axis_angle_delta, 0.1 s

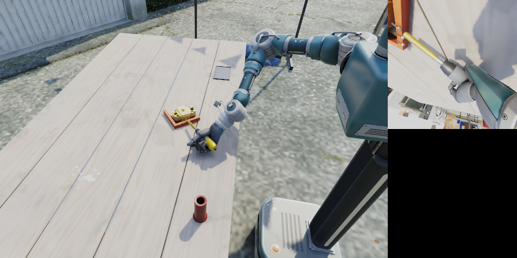R 579 9 814, 81 59 0, -5 7 -100, 0, tips 10 47 121, 17 51 124, 6 39 72, -10 39 71, -22 38 69. Base. Camera 422 677 1538, 15 -71 -69, -98 -20 -1

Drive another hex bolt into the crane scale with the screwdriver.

position: 0.1 0.0 0.0; rotation: -0.78 0.62 0.05 0.5; gripper: 0.0; thumb: 0.9 2.6 -1.4; index: 0.6 -2.7 -1.6; middle: 0.0 0.1 -0.3; ring: 0.0 0.1 -0.4; little: 0.2 0.1 -0.9
base: 0.0 0.0 0.0
